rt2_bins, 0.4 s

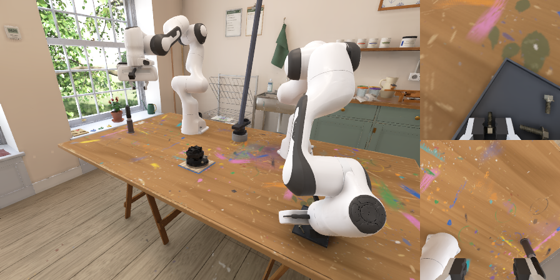R 432 -397 1111, 0 0 -100, 58 -82 0, 47. L 544 507 779, -60 -37 -71, -52 85 0, 11. Camera 1137 532 1252, -77 -52 -37, -56 83 0

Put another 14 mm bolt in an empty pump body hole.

0 128 128 128 128 128 128 106 123 123 154 124 123 124 255
